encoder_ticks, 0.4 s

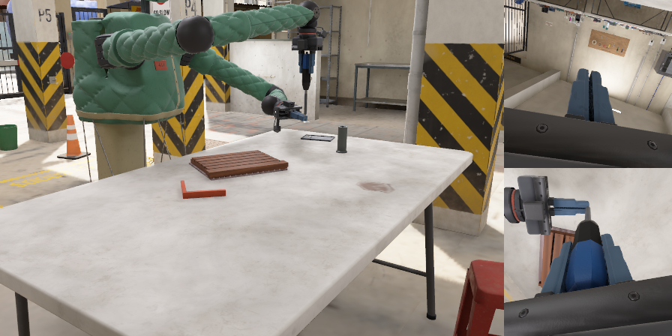R joints 97 25 -83 93 -84 99 -8, 798 12 354, 0 0 -100, 97 -23 0, 31. L joints 53 42 -74 120 -13 -44 76, 789 16 169, 87 -48 -13, 49 87 0, 2. Torso joints 636. Base. Camera 1387 -1719 470, -41 87 -27, 90 43 0
3148,2331,1100,3105,1094,3173,1958,31,2656,2531,1208,3411,1901,1542,2917,2,636,0,0,2048

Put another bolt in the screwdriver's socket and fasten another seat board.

3138,2331,1113,3106,1091,3183,1647,0,2655,2531,1209,3411,1898,1542,2918,0,636,0,0,2048
